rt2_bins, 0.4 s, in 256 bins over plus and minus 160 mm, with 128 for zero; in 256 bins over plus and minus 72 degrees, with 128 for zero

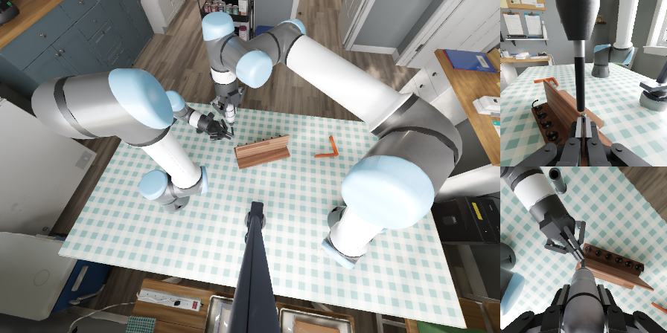R 359 158 343, 2 1 -100, 69 -72 0, 35. L 363 185 165, -25 -94 -25, -97 26 0, 2. Camera -100 9 842, 42 6 -91, 15 -99 0

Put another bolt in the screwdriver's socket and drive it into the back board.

0 126 129 122 128 128 131 176 128 128 128 128 128 128 255
